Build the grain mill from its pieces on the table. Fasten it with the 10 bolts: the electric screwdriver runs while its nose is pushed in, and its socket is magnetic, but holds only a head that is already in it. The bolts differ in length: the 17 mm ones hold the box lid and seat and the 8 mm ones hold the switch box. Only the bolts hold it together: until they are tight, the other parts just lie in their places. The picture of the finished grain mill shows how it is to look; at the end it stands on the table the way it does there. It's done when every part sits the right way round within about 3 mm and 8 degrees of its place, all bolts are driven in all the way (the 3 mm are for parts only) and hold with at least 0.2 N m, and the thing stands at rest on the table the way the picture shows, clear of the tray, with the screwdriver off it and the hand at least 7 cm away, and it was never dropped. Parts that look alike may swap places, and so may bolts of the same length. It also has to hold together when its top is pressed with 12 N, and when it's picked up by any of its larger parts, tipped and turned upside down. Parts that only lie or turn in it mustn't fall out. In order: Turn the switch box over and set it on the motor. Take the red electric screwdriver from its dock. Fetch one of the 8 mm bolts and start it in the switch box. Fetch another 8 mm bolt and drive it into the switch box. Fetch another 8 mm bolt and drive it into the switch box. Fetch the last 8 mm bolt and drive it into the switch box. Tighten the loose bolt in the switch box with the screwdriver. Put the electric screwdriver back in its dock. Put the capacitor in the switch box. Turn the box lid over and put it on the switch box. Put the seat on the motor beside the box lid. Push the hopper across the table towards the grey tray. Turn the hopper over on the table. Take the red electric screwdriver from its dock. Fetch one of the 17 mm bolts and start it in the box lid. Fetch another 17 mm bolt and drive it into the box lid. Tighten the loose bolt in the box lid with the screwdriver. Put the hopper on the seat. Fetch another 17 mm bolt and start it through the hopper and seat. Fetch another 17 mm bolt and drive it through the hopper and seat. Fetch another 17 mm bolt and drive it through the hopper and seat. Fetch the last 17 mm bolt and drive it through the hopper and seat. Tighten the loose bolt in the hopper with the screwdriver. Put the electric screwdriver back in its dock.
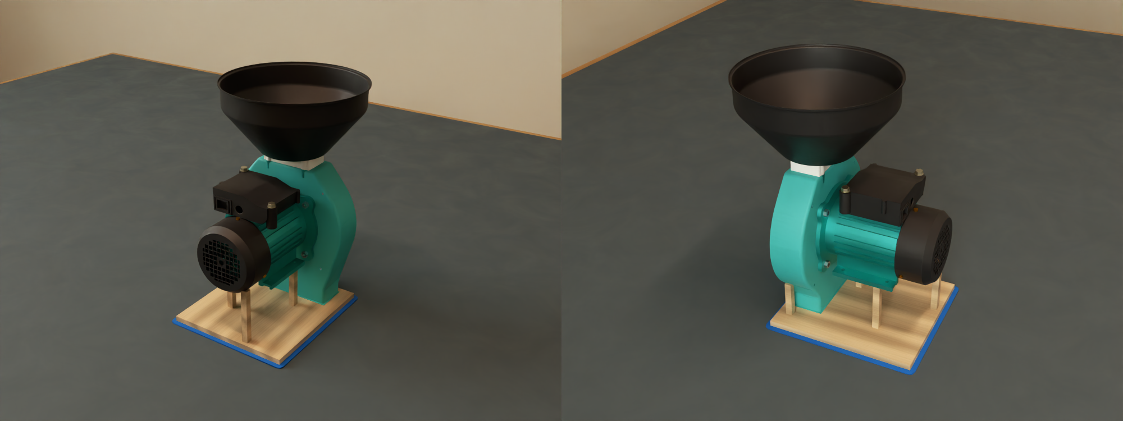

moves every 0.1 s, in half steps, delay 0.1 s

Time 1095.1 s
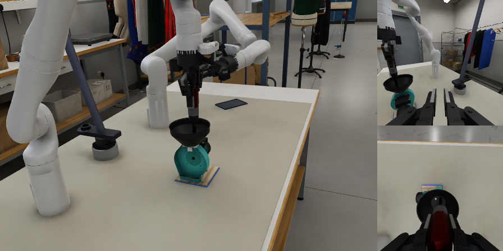C523 R500577480500600500459500409030e434486438 L510579556418512444444501583014e537530658

hold
hold
hold
hold
hold
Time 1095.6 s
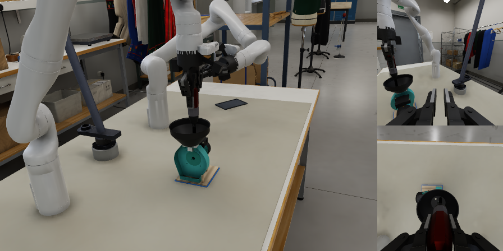C523 R500578480500600500459500409030e434486438 L510579556418512444444501583014e537530658

hold
hold
hold
hold
hold
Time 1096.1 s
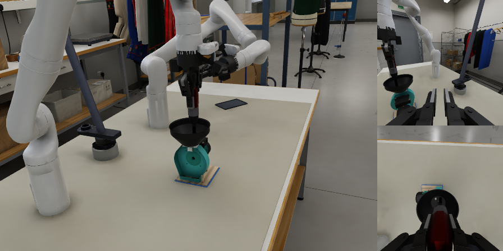C523 R500577480500600500460500408030e434486438 L510579556418512444444501583014e537530658

hold
hold
hold
hold
hold
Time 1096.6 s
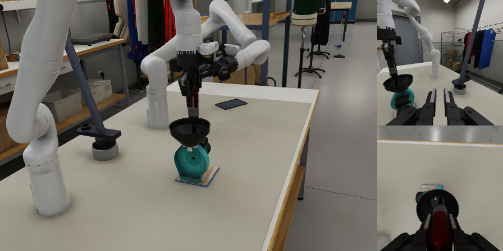C523 R500578480500600500460500408030e434486438 L510579556418512444444501583014e537530658

hold
hold
hold
hold
hold
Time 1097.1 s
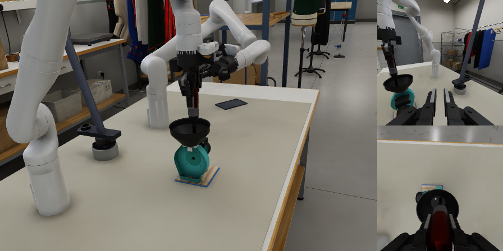C523 R500578480500600500460500408030e434486438 L510579556418512444444501583014e537530658

hold
hold
hold
hold
hold
